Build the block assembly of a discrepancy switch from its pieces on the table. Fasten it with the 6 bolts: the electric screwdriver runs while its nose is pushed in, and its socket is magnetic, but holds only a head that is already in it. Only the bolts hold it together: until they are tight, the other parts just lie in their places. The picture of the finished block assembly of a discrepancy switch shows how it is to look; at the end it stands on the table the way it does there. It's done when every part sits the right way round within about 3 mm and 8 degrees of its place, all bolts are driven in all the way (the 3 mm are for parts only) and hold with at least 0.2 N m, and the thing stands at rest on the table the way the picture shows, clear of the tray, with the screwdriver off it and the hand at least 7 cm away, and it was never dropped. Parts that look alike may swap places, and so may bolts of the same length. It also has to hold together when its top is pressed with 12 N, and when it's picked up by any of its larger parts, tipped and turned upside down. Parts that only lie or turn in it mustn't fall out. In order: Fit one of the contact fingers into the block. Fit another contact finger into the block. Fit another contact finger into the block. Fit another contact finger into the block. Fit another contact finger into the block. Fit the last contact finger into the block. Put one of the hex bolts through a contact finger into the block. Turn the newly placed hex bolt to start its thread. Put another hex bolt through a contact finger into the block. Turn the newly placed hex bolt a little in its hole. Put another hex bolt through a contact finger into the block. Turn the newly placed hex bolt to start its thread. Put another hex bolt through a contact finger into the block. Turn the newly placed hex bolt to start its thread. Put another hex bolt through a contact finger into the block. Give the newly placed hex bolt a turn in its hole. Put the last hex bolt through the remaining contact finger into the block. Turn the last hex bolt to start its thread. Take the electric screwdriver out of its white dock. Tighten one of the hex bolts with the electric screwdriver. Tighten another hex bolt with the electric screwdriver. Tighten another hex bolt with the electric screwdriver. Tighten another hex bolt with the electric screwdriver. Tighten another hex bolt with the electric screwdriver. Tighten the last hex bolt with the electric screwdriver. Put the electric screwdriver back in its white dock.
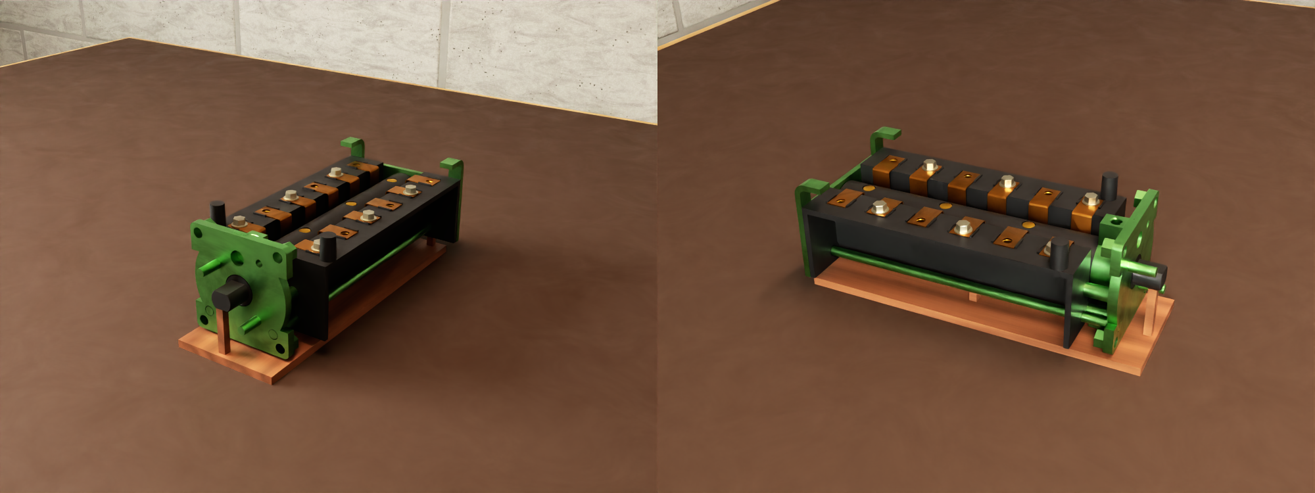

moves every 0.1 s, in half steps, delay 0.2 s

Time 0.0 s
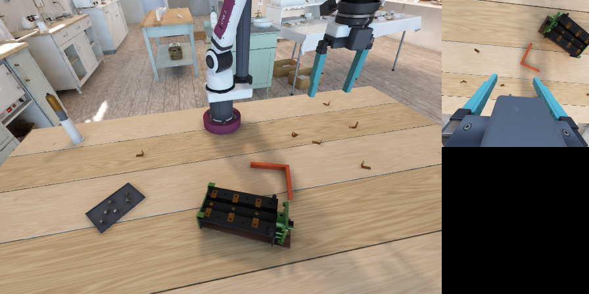C542 R566559365501600500402501480080

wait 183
R500500500500500500460
R494506492500494500460
R486516481500488500460
R473526466500482500470
R462536454500478500500
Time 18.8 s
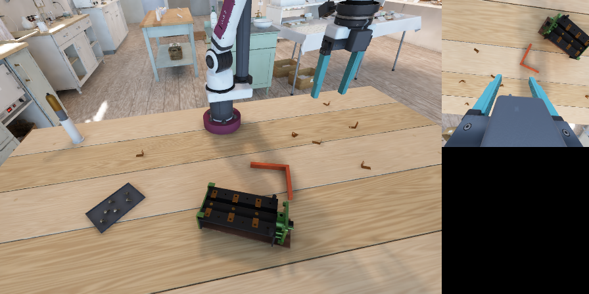C542 R564561363501600500403501476046

R455542444498478501500
R449546440498480501500
R444548439498480501500
R443548438497478500500
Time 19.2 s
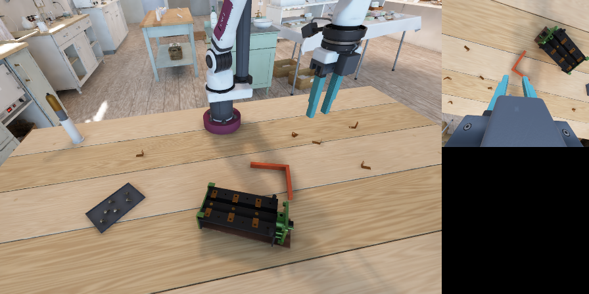C542 R554570352501600501408501460030

R441548439497478500500
R441546442498480501500
R439546443498480501500
R436546445498480501500
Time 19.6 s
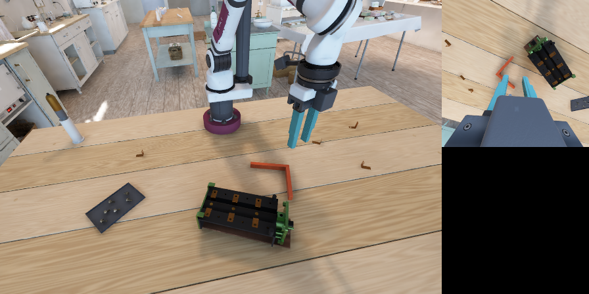C542 R541580339502600501416502446030

R433546448498480501500
R432546450497480502500
R436544452496480501500
R440540457497480500500
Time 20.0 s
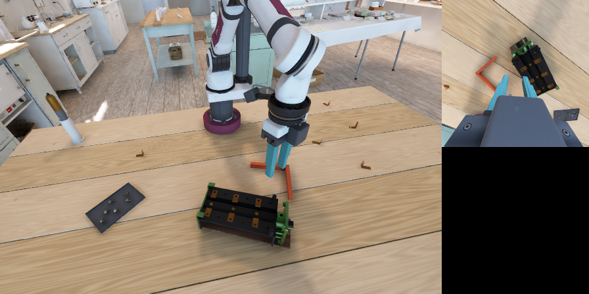C542 R526591327501600501425502434030

R448534466498480501500
R461526474498482501500
R477514485498488501500
hold
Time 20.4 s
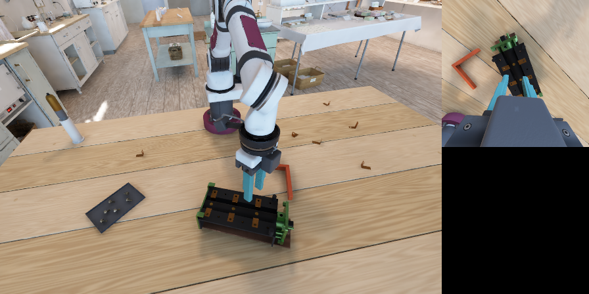C542 R515598320502600501436502423030

R499500498
hold
hold
hold
hold
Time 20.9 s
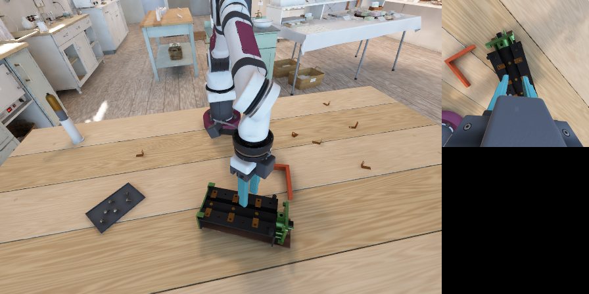C542 R514599319501600500437501422030

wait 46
R500500500500498500483
R507490503499492498500
R516474505498484494500
R539472513497474490500
R568478522498466487500
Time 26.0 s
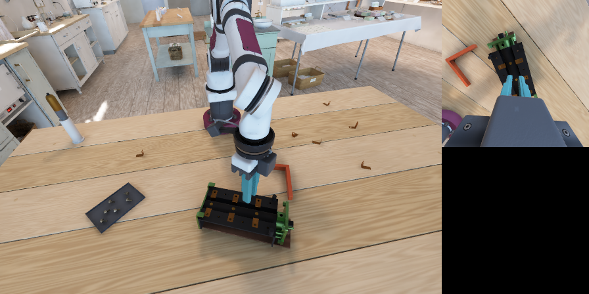C542 R516596320503600499443501418013

R584484531499462486500
R590492536499464486500
R593496539499466486500
R592500542499468486500
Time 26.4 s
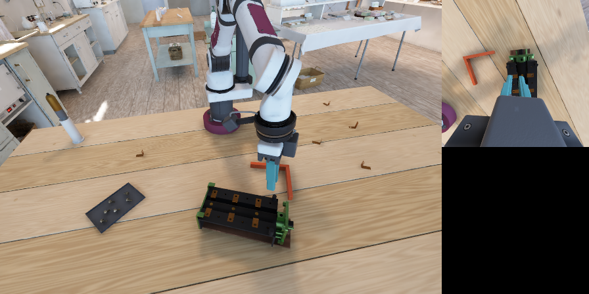C542 R532593326513599500467504406013

R590502546499468486500
R588504547502470486500
R588506550502470486500
R586508554502470486500
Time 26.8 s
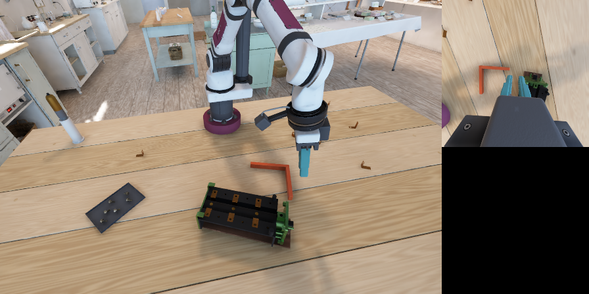C542 R552593335522597504491506401013

R584508555502472486500
R583508556502472486500
R582510559503472488500
R581512560503472488500
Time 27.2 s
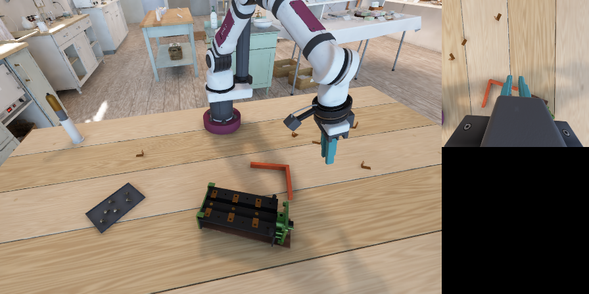C542 R570595347530595510513506401013

R580512563505472486500
R577512565505472486500
R575514567505472486500
R574516568505472486500
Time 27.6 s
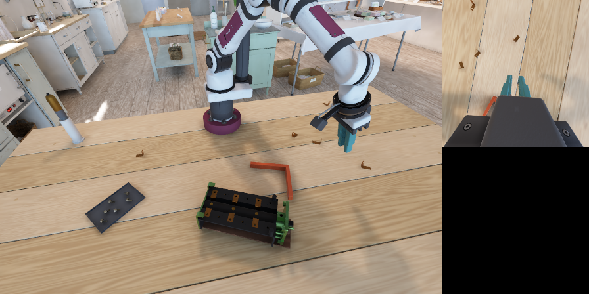C542 R588597360534592519535507406013

R573516571505470486500
R570516573503470488500
R566516574503472488500
R565518576506472488500
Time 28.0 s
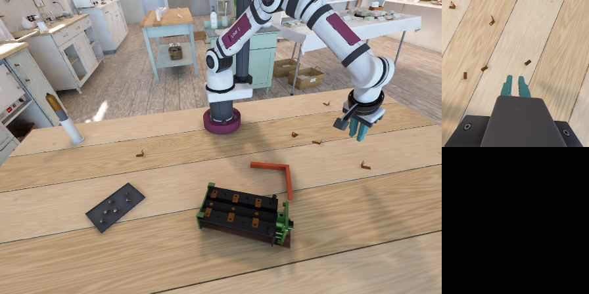C542 R603601376537588530555505417013

R563518578508472487500
R562518579507470485500
R559520578505470486500
R556522581505470486500
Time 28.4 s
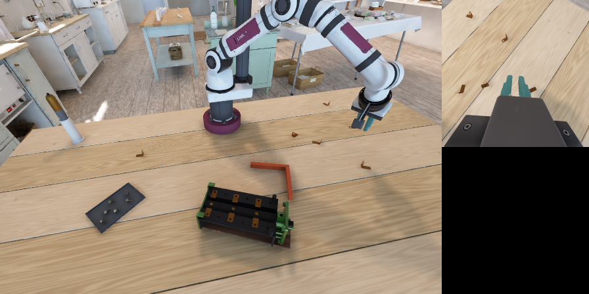C542 R617605392536584541573502431013

R554524582507468485500
R553526583507468485500
R546532578505468484500
R540536570506468481500
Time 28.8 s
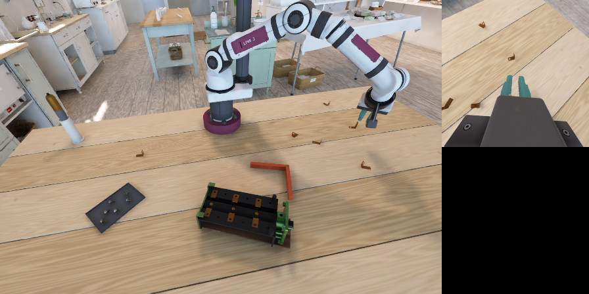C542 R629610410532579553587497451013

R531538554505476484500
R519536533502488489500
R510524517501496494500
hold
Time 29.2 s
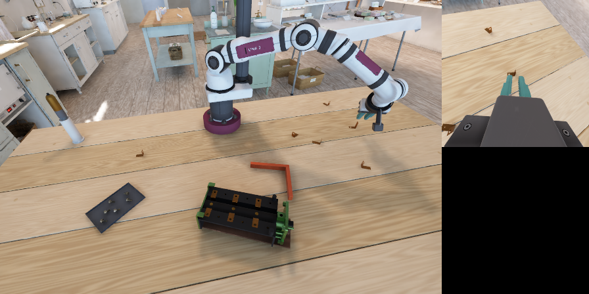C542 R636618421530574561594489467013

hold
hold
hold
hold
hold
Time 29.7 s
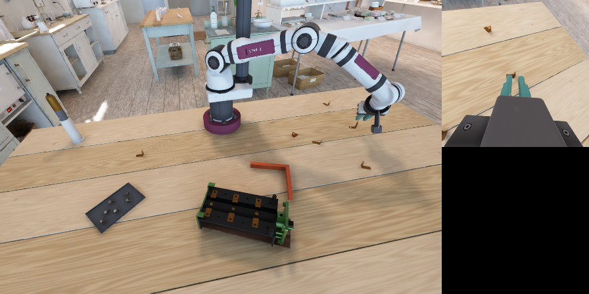C542 R636619422530573561594488467013

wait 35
R502508503
R505522511500504500500
R509534516
R511538515499504498500
R509534513
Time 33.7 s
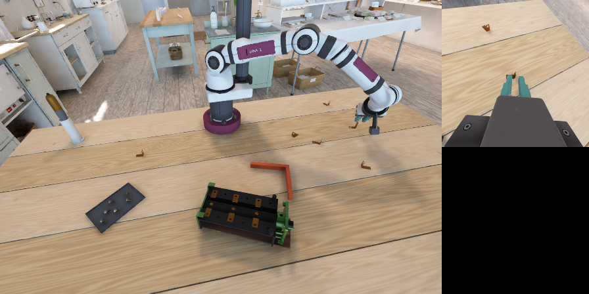C542 R638625425532573560593488466013

R508526511500502500500
R507518510
R505510506
R504506505
